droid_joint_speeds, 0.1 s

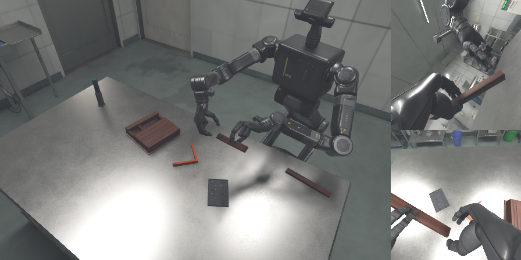R joints 75 14 -40 56 63 -93 46, 612 -69 223, -43 50 -75, 87 -1 -50, 44, tips 15 18 124, 24 77 126, 6 76 125, -10 40 66, -21 39 60. L joints 49 29 -57 107 -22 -49 46, 611 60 237, 84 3 -54, -49 45 -75, 8, tips 15 -34 124, 24 -57 126, 6 -57 125, -10 -43 56, -22 -42 51. Torso joints 276. Base. Camera 1282 555 1059, -49 -55 -68, -75 66 1

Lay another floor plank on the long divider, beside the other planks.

[0.00, 0.00, 0.00, 0.00, 0.00, 0.00, 0.00, 0.54, 0.000, 0.000, 0.000, 0.000, 0.000, 0.000, 0.000, 0.000, 0.000, 0.000, 0.000, 0.000, 0.000, 0.000, 0.000, 0.06, 0.00, -0.03, -0.03, 0.01, 0.15, -0.07, 1.00, 0.000, 0.000, 0.000, 0.000, 0.000, 0.000, 0.000, 0.000, 0.000, 0.000, 0.000, 0.000, 0.000, 0.000, 0.000, 0.000, 0.000, 0.000, 0.00]
